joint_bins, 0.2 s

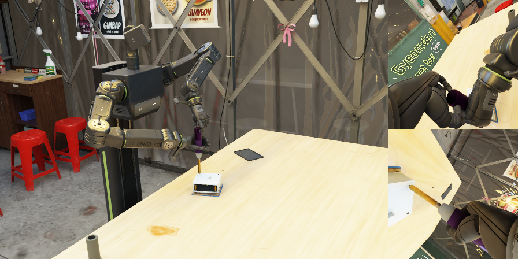R joints 61 57 -86 114 -83 8 64, 514 -75 175, 87 39 -32, -44 89 -12, 0, tips 12 38 101, 18 39 103, 3 36 101, -10 38 102, -23 40 91. L joints 118 9 -116 105 73 -48 77, 485 -90 258, 0 0 -100, -86 51 0, 16, tips 14 -18 91, 14 -56 92, 5 -37 53, -9 -36 47, -18 -35 43. Torso joints 721. Base. Camera 1446 -1531 837, -54 78 -31, 83 55 -5

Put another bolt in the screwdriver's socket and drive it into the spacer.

128 128 128 128 128 128 128 1 128 133 122 129 132 133 128 128 128 128 128 128 128 128 128 128 129 128 128 127 128 128 4 128 128 128 128 128 128 128 128 128 128 128 128 128 128 128 128 128 128 128
